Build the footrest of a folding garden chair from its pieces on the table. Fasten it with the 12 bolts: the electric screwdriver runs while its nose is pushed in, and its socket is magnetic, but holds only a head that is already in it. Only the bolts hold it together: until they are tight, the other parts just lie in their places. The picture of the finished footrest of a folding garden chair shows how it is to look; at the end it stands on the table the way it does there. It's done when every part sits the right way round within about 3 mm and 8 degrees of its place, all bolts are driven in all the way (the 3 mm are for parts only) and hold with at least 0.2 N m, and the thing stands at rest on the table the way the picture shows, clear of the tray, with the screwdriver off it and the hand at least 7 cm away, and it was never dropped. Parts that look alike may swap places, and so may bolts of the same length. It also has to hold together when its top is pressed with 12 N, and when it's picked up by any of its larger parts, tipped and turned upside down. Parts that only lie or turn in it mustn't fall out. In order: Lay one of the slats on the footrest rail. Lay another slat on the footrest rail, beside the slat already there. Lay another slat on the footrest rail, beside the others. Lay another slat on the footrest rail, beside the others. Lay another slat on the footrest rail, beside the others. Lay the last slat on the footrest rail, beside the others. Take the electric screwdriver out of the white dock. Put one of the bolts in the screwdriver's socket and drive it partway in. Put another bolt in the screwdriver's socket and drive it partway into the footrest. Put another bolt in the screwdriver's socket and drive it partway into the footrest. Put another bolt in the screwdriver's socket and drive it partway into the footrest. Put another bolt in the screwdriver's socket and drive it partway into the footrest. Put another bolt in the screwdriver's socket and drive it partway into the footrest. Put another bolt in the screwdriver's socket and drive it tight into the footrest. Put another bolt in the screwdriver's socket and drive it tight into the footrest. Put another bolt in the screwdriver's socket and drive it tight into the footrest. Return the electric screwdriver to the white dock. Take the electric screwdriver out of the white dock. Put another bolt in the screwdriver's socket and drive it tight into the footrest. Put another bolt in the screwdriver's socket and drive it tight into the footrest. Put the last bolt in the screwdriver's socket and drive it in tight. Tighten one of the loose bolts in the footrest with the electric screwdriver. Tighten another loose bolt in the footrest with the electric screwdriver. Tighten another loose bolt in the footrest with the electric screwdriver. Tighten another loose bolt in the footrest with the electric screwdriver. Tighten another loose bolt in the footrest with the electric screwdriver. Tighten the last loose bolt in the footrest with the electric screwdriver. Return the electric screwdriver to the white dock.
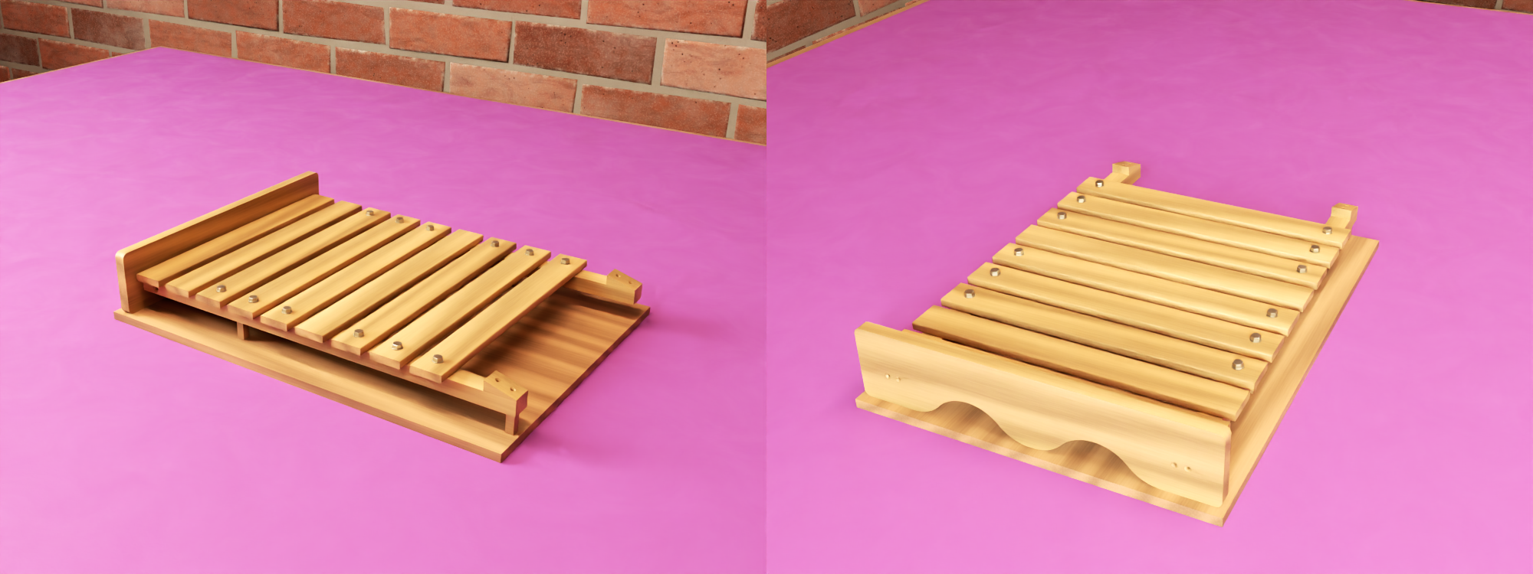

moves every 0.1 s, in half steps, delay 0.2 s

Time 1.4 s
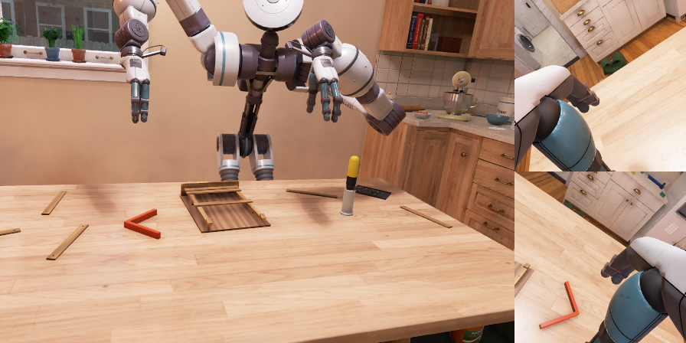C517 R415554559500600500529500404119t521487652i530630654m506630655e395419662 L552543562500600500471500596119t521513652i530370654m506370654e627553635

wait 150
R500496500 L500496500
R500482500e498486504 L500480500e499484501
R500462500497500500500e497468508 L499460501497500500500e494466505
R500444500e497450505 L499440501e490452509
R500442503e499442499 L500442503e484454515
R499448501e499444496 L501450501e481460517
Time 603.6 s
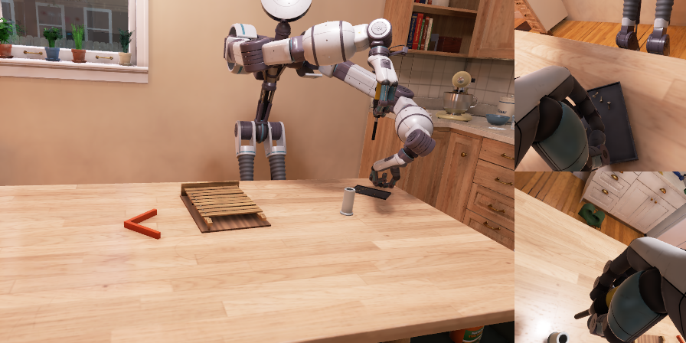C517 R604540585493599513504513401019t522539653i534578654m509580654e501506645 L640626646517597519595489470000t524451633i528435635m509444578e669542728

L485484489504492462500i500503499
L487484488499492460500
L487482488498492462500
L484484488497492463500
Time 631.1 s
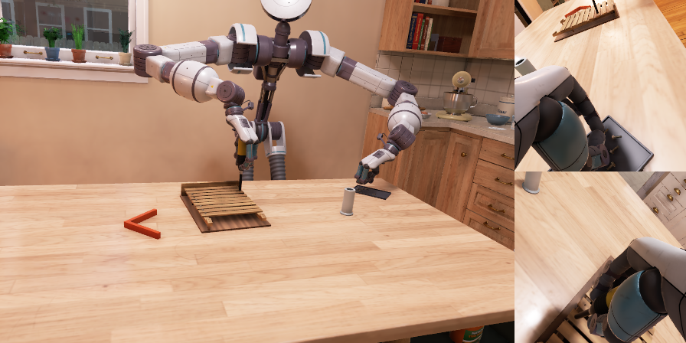C517 R495600601488599506558512420019t522539652i534577654m509580654e390520679 L622628653486598511579505561000t524450633i528435635m509445588e685541761

hold
R500500500
R498500504
R497500505
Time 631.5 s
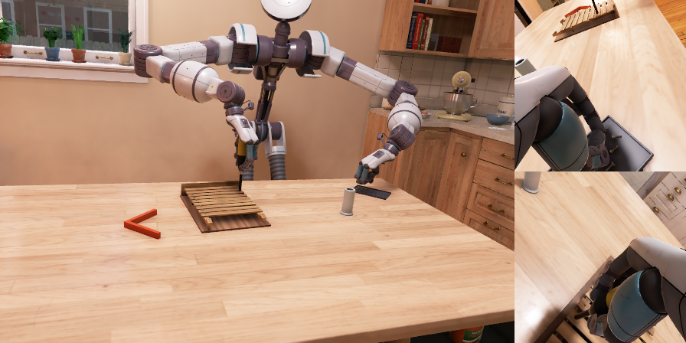C517 R495600601487599506558512420019t522539652i534577654m509580654e390520679 L622628653486598511579505561000t524450633i528435635m509445588e685541761

Rt500523493
R498502504
R498502504
hold
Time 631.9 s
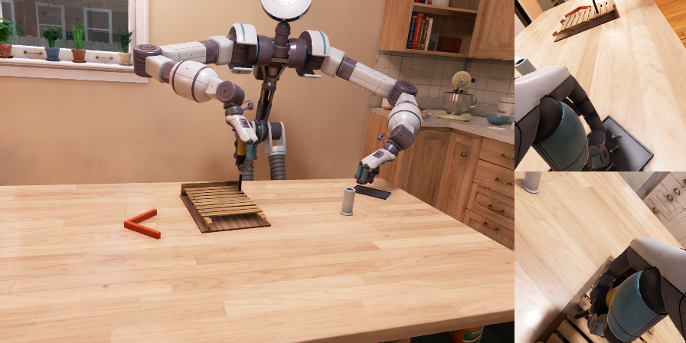C517 R494600601488599505558512420019t522539653i534577654m509580654e390520679 L622628653485598511579505561000t524450633i528435635m509445588e685541761

hold
Rm500485493
hold
hold
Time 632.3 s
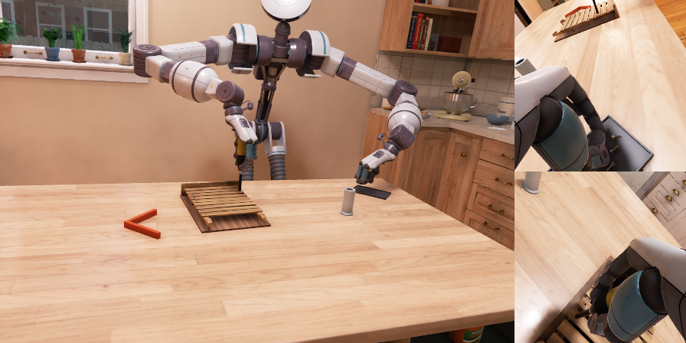C517 R494600601488599505558511420019t522540653i534578654m509580654e389520680 L622628653485598511579505561000t524450633i528435635m509445588e685541761

hold
hold
hold
Rt501522492
hold
hold
Rm499485494
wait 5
R501502499
R502502496
R502504496
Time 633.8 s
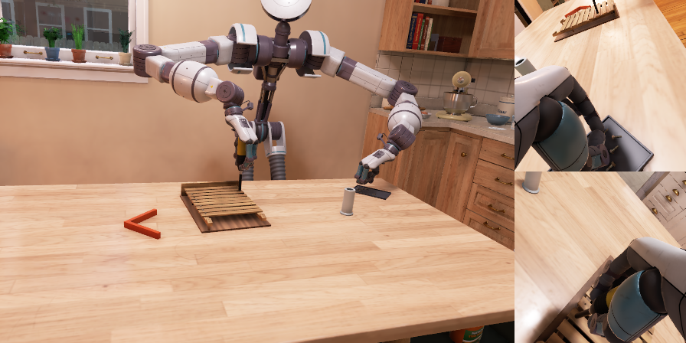C517 R494600601488599505558511420019t522539652i534578654m510580654e389520680 L622628653486598511579505561000t524450633i528435635m509445588e685541761

R502504496
R501506499
R501508499501500499500
Rm499486494
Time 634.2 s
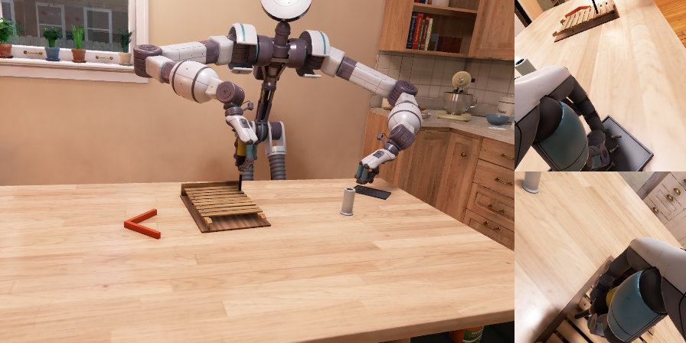C517 R494600601488599506558512420019t522539653i534577654m509580653e390521679 L622628653486598511579505561000t524450633i528435635m509445588e685541761

R501508499
R500508500
hold
Rt502523493
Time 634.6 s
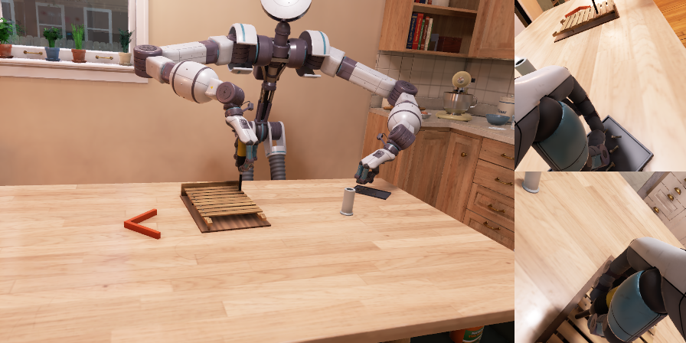C517 R494601601488599506558512420019t522539653i534577654m509580653e390521679 L622628653486598511579505561000t524450633i528435635m509445588e685541761

hold
hold
hold
hold
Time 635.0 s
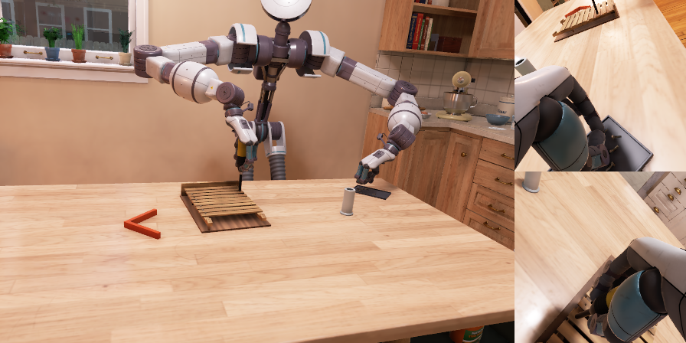C517 R494601601488599506558512420019t522539653i534577654m509580653e390521679 L622628653485598511579505561000t524450633i528435635m509445588e685541761

Rt502523492
hold
hold
hold
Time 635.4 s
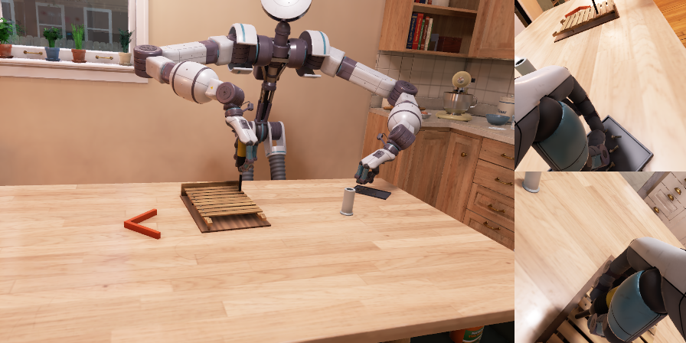C517 R494601601488599506558512420019t522539653i534577654m509580653e390521679 L622628653485598511579505561000t524450633i528435635m509445588e685541761

hold
hold
hold
R501506499
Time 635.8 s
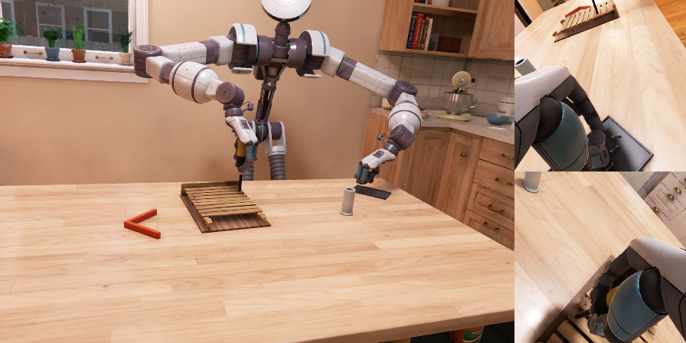C517 R494601601488599506558512420019t522539653i534577654m509580653e390521679 L622628653486598511579505561000t524450633i528435635m509445588e685541761

R500508500
hold
hold
R501506499
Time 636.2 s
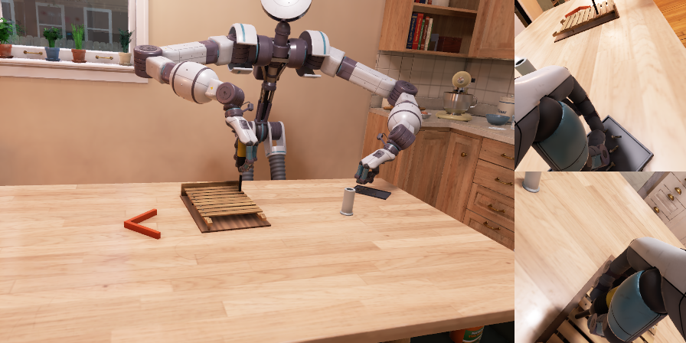C517 R494601601488599506558512420019t522539653i534577654m509580653e390521679 L622628653486598511579505561000t524450633i528435635m509445588e685541761

hold
hold
R500506500
hold
